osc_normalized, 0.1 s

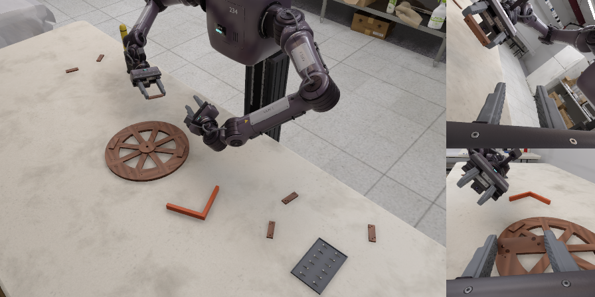R 415 -108 901, 28 93 -23, 96 -25 15, 57. L 362 48 911, -34 -94 0, -67 24 70, 37. Base. Camera 1026 895 1739, -49 -51 -70, -71 70 -1

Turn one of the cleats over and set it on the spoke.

[-0.065, 0.087, 0.009, 0.081, -0.175, 0.060, 0.14, 0.000, 0.000, 0.000, 0.000, 0.000, 0.000, 0.33, 0.000, 0.000, 0.000]
